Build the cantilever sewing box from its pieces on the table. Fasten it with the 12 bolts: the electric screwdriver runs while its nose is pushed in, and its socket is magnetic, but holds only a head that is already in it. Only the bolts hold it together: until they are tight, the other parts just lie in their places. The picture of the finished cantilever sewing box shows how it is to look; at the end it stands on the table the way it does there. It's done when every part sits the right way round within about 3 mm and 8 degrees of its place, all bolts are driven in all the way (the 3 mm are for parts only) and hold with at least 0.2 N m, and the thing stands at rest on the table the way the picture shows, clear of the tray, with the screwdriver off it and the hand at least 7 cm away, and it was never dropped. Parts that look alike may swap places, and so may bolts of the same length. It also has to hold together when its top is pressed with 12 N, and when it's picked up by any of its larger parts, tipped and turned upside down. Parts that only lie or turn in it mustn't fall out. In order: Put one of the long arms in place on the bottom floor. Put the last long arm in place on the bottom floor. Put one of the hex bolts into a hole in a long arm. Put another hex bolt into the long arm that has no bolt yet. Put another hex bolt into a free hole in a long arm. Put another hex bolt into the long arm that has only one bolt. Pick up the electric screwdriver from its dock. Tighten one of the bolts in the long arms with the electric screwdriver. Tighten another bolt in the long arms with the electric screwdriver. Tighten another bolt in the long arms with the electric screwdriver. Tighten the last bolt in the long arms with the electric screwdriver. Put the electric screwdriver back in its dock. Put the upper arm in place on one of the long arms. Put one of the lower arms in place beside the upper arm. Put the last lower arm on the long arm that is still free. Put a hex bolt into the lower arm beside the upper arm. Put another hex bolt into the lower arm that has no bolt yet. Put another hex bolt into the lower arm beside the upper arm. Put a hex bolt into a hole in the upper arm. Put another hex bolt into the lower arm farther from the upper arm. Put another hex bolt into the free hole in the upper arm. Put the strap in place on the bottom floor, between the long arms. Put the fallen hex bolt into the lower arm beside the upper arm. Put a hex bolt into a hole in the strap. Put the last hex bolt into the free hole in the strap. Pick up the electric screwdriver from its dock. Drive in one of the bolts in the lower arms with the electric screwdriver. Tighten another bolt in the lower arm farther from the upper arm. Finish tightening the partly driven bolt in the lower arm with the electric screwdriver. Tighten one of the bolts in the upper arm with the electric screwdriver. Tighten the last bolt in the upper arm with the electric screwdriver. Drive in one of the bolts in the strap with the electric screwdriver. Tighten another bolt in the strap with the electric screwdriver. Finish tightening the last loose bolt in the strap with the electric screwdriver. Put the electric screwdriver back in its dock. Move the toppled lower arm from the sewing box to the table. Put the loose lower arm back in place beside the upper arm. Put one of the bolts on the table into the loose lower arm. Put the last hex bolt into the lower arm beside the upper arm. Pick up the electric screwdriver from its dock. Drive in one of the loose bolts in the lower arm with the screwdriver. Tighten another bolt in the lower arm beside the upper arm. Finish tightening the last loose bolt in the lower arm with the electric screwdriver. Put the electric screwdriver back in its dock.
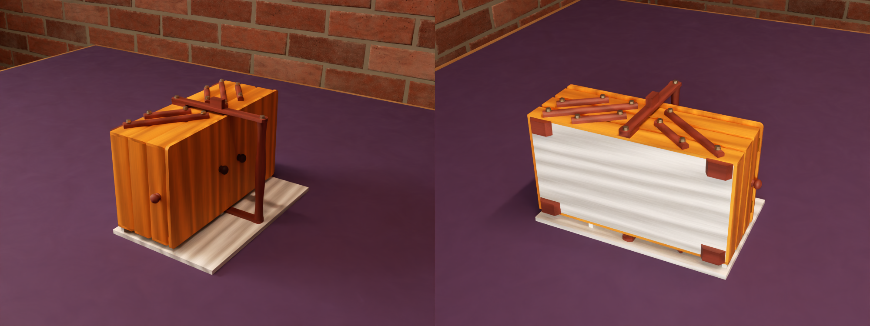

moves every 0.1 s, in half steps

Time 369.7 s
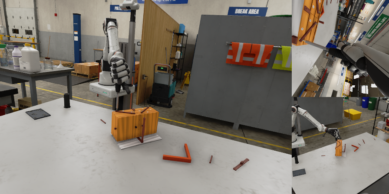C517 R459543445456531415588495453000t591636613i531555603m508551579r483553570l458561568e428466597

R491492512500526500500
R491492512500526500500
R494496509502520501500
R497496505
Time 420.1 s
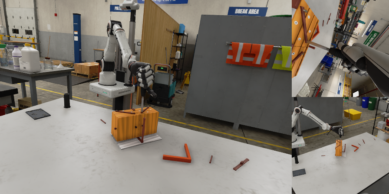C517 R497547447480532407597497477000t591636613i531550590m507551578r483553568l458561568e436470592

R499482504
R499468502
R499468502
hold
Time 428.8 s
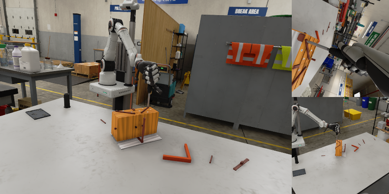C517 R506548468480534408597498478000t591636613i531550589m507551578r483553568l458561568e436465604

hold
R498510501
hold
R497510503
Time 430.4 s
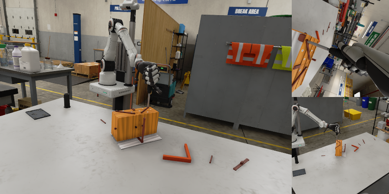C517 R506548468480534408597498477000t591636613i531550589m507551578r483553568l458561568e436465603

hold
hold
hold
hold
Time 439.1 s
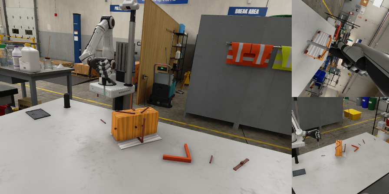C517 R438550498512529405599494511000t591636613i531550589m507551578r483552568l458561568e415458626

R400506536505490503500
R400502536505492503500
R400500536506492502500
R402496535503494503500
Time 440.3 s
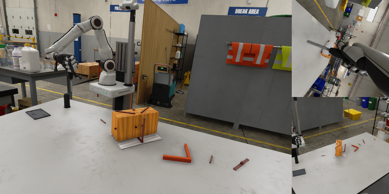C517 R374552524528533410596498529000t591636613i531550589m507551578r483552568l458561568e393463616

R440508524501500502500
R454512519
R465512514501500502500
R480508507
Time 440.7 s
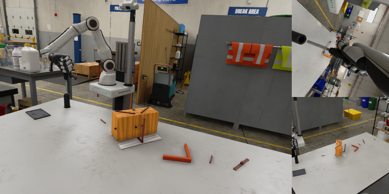C517 R365555527528533410596499529000t591636613i531550589m507551578r483552568l458561568e386465614

hold
hold
hold
hold
hold
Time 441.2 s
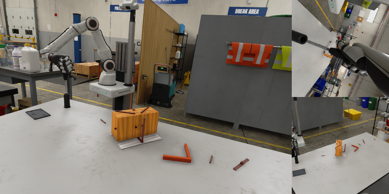C517 R364555527528534410596499529000t591636613i531550589m507551578r483552568l458561568e385466614

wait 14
R501504502
R503520503501500502500
R503536503
R503546503
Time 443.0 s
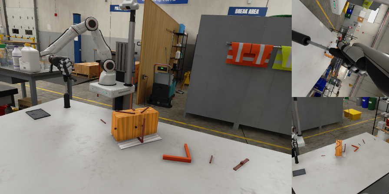C517 R365560528528534410596500529000t591636613i531550589m507551578r483552568l458561568e383467613

R501554502
R501558504
R499556504
R501550502
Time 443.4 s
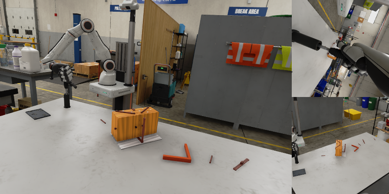C517 R365573528528533410596500529000t591636613i531550589m507551578r483552568l458561568e376471609

R502542501
R502532501
R499522502
R501516502
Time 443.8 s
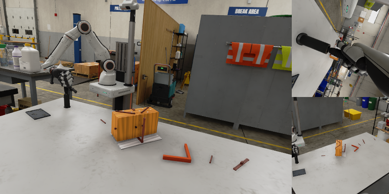C517 R365581528528533410596500529000t591636613i531550589m507551578r483552568l458561568e372474606

R501512502
R502510501
R500508500
hold
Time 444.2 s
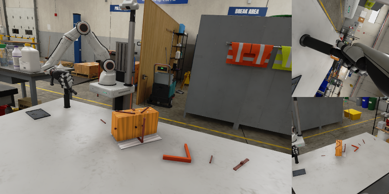C517 R365584527527534410596500529000t591636613i531550589m507551578r483552568l458561568e370476605

hold
hold
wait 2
R499498502500500500500i500501502m500501503r500500503l501499502
Ri499511528m500506534r501501532l502498523
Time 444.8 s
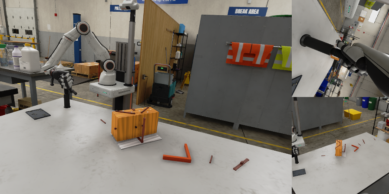C517 R365584527527533410596499528000t591636613i531550591m508551580r483552571l459560569e370476605

R501498502i500541553m500534566r500523564l500516551
Ri502556550m499565571r498557573l496534553
Ri502551527m500562544r497557549l496534535
Ri501526509m500532514r498537518l497520512
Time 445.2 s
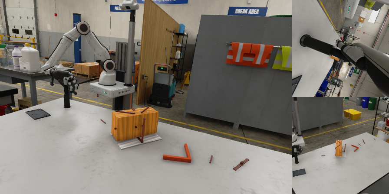C517 R365584527527534410596500529000t591636613i532602646m507607656r482598647l457587625e370476605

Ri501512503m500513502r500513503l498510504
hold
R502498507r500502500
R507500520i500501500
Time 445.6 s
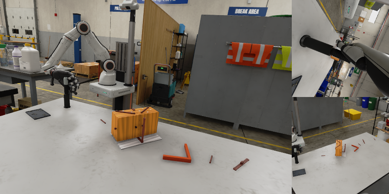C517 R365584528527534410596500529000t591636613i533614649m507619658r481611650l455597629e370476606

R511500536
R512498549
R515498555
R516498560
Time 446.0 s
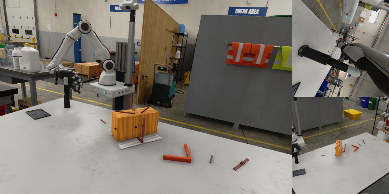C517 R367584537527534410596500528000t591636613i533614649m507620658r481611650l455597629e372473610

R515500562
R513500561
R514500559
R516500558
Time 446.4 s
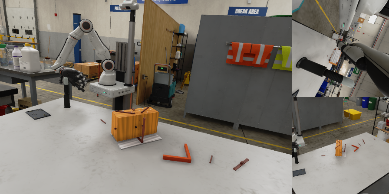C517 R370584551527533410596500528000t591636613i533614649m507620658r481611650l455597629e373471617

R518498558
R516498560
R508498558
R498500555
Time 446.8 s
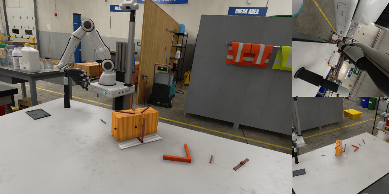C517 R373584565527533410596500528000t591636613i533614649m507620658r481611650l455597629e375468623

R490500547
R490500539
R491500527
hold
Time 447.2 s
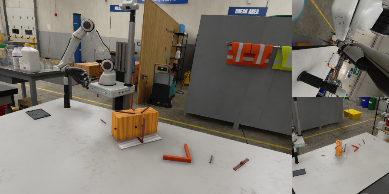C517 R371584573527533410596500529000t591636613i533614649m507620658r481611650l455597629e374469626

R499500502
hold
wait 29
Ri500500501
Rt510487508i498503509m500494499r500499500
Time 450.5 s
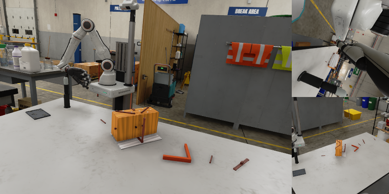C517 R371584573527534410596500529000t591636613i533615649m507620658r481611650l455597629e374469626

Rt516448534i495514523m499474490r500484495l501494499
Rt493405557i491527526m500454473r501465481l504482493
Rt440377554i491528516m502452457r504452456l510466477
Rt425400530i494515504m502470462r505463453l513465462
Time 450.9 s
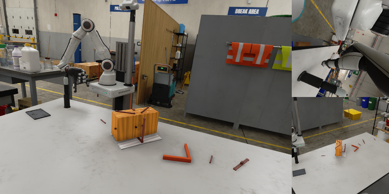C517 R371584573527534410596500529062t569524677i523646677m508568622r484566618l458568614e374469626

Rt440447507i497505499r503483466l513479467
Rt476475496m501497490r501495487l507493480
Rt486490497r500499495l502499492
hold
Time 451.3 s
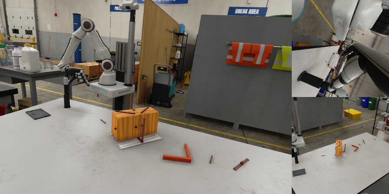C517 R371584573527534410596500529098t527486676i522648676m509562606r486557596l469555586e374469626

hold
hold
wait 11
R498496506t500508501i500488502
R495486517t500514501i500483502
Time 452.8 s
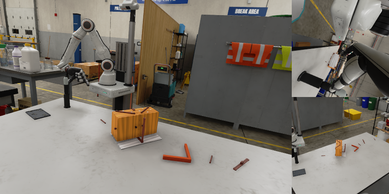C517 R371583574527534410596499529091t521489676i522641677m509562606r486557594l470556585e374469627

R492476529t500515501i500482502
R490470537t500512500i500487500
R491466533t500512500i500488500
R495460519t500512500i500489500
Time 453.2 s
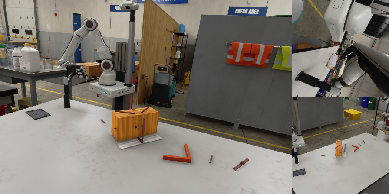C517 R369576581527534410596500528064t522507677i522622678m509562606r486557594l470556585e379466630

R502460499t500512500i500487497
R509468473t500511500i500488491
R512478462t500510497i501488484
R511486464t500509492i502489482
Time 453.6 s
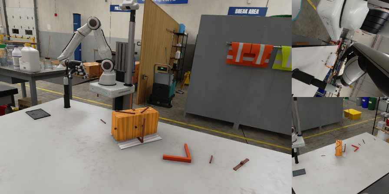C517 R370570576527535410596500529041t522521675i522605665m509562606r486557594l470556585e386463629

R509490473t501510484i502490488
Rt501507485i502490495
Ri501490499
Rt501507493i501489500
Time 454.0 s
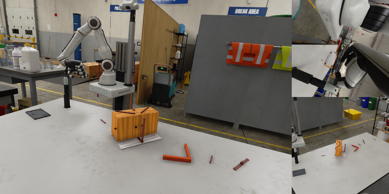C517 R371569573527534410596500529026t523530659i525592657m509562606r486557594l470556585e387463628

Rt501511495i500495500
Ri500496500
Rt501507499
Rt501507500
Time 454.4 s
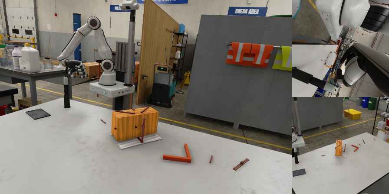C517 R371569573527534410596500529012t524541655i525587657m509562606r486557594l470556585e387463628

Rt500498500i500498499
Rt500500499i501495498m500500496r500501497l500500497
Rt500501498m500499495r500500496l501500496
Rm500500495r500500496
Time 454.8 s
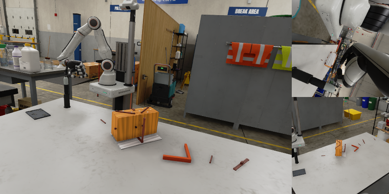C517 R371569573527534410596500529009t524542654i526583655m509561602r486557591l470556582e387463628

Rt500503500m500500495r500500496l501501496
Rm500500495r500500496
Rm500500496r500501496l501501497
Rt500503501i499504502m500500504r500500503l500499502
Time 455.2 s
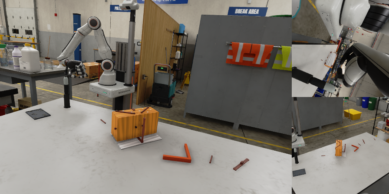C517 R371569573527534410596500529006t524545654i526582655m509561596r486557587l470557578e387463628

Rr500499505l500499503
hold
Rm500500503r500500503l500500503
Rm499500503r500501502
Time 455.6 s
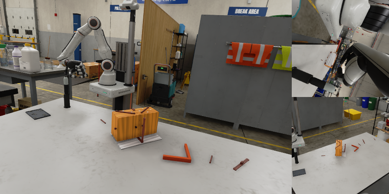C517 R371569573527534410596500529005t524547655i525586657m509561602r486556592l470556582e387463628

Rm499500503r500501502l500500503
Rm500501503
Rm500501502
hold
hold
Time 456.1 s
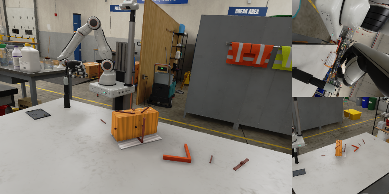C517 R371569573527534410596500529005t524548655i525586657m509562605r486557594l469556585e387463628

hold
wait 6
B497506500
B490518500
B483532500
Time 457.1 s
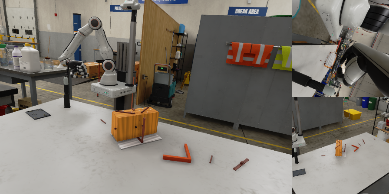C517 R376569573528534410596499529005t524547655i525586657m509562605r486557594l469556585e390463628

B478542499
B475546499
B475545500
B478540500
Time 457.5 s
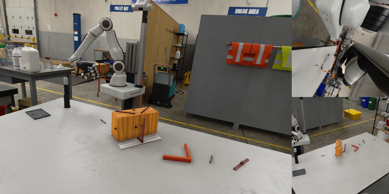C517 R399569571527534410596500529005t524548655i525586657m509562605r486557594l469556585e412463626

B484530500
R498500499 B492515500
hold
hold
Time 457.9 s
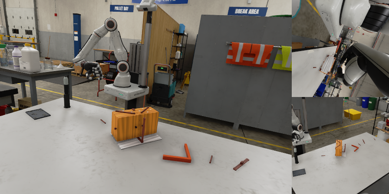C517 R406569570527534410596500528005t524548655i525586657m509562605r486557594l469556585e422463625

hold
hold
hold
hold
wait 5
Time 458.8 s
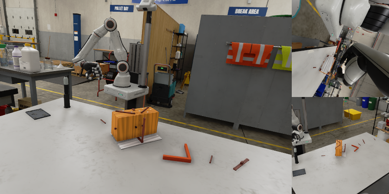C517 R406569570527534410596500529005t524548655i525586657m509562605r486557594l469556585e421463625

R500502500
R500512500e500512500
R500526500e502528501
R502538501e502540501
